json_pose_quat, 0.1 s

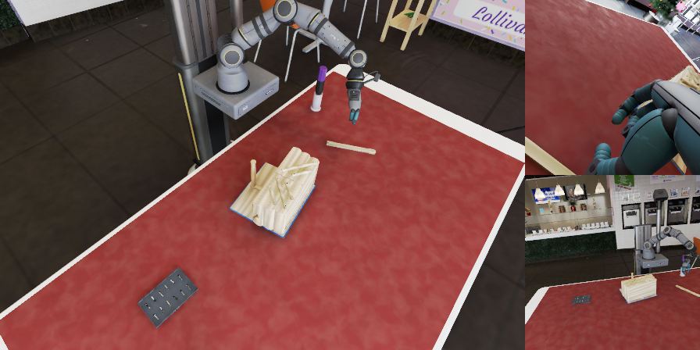R 588 132 153, 12 6 -99, 47 -88 1, 16, tips 14 19 90, 15 59 92, 6 37 62. Base. Camera 921 -770 946, -41 46 -79, 74 67 1
{"arm": {"position": [0.588, 0.132, 0.153], "rotation": [0.013, -0.968, -0.242, -0.068], "gripper": 0.016, "thumb": [0.014, 0.019, 0.090], "index": [0.015, 0.059, 0.092], "middle": [0.006, 0.037, 0.062]}, "base": [0.000, 0.000, 0.000]}

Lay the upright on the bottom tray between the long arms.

{"arm": {"position": [0.591, 0.133, 0.137], "index": [0.015, 0.059, 0.091], "middle": [0.006, 0.036, 0.062]}}
